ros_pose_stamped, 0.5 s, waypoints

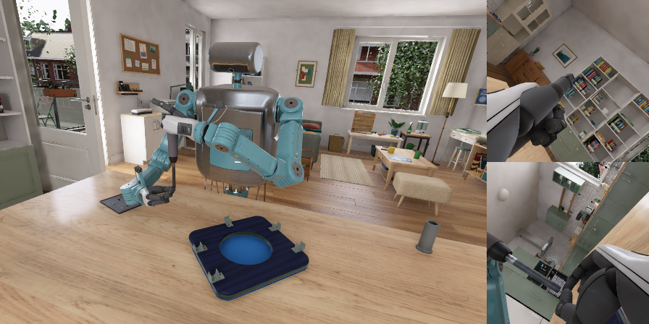R 498 -47 159, -33 91 26, 94 34 -1, 0, tips 18 39 106, 19 52 108, 7 44 67. L 460 -102 390, -59 -80 9, -81 59 -4, 0, tips 66 -95 80, 22 -33 66, 4 -30 61. Base. Camera 1108 356 497, -91 -27 -30, -31 95 7
right_pose: {position: {x: 0.4977, y: -0.0468, z: 0.1591}, orientation: {x: -0.351, y: -0.496, z: -0.455, w: 0.651}}
right_gripper: {position: 0.0000}
right_thumb: {thumb_x: 0.0177, thumb_y: 0.0393, thumb_z: 0.1059}
right_index: {index_x: 0.0190, index_y: 0.0520, index_z: 0.1081}
right_middle: {middle_x: 0.0067, middle_y: 0.0438, middle_z: 0.0674}
left_pose: {position: {x: 0.4600, y: -0.1017, z: 0.3904}, orientation: {x: 0.292, y: -0.607, z: 0.347, w: 0.652}}
left_gripper: {position: 0.0000}
left_thumb: {thumb_x: 0.0655, thumb_y: -0.0949, thumb_z: 0.0795}
left_index: {index_x: 0.0215, index_y: -0.0330, index_z: 0.0657}
left_middle: {middle_x: 0.0045, middle_y: -0.0296, middle_z: 0.0614}
base: {forward: 0.0000, left: 0.0000, turn_left: 0.000}

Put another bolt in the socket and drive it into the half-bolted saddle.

right_pose: {position: {x: 0.4977, y: -0.0469, z: 0.1602}, orientation: {x: -0.351, y: -0.496, z: -0.455, w: 0.651}}
right_thumb: {thumb_x: 0.0182, thumb_y: 0.0411, thumb_z: 0.1049}
right_index: {index_x: 0.0194, index_y: 0.0504, index_z: 0.1069}
right_middle: {middle_x: 0.0067, middle_y: 0.0438, middle_z: 0.0676}
left_pose: {position: {x: 0.4552, y: -0.0987, z: 0.3894}, orientation: {x: 0.263, y: -0.622, z: 0.311, w: 0.669}}
left_thumb: {thumb_x: 0.0633, thumb_y: -0.0958, thumb_z: 0.0797}
left_index: {index_x: 0.0215, index_y: -0.0357, index_z: 0.0614}
left_middle: {middle_x: 0.0047, middle_y: -0.0344, middle_z: 0.0577}
base: {forward: -0.0001, left: 0.0002, turn_left: 0.000}
